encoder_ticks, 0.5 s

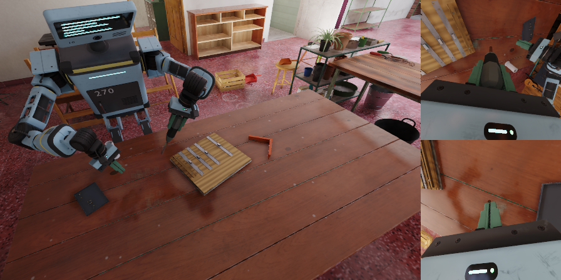R joints 89 26 -66 90 -108 80 27, 556 -58 85, 10 36 -93, 51 -82 -27, 2. L joints 104 36 -53 74 99 -104 29, 582 209 259, -12 -47 -88, -16 -86 48, 34. Torso joints 401. Base. Camera 1260 88 766, -70 29 -66, 40 91 -3
3061,2343,1302,3076,814,2954,2352,2,3233,2452,1443,2887,3170,870,2374,34,401,0,0,2048

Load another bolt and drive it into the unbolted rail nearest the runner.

3023,2325,1297,3148,794,2810,2090,0,3181,2475,1496,2958,3244,902,2384,0,401,0,0,2048
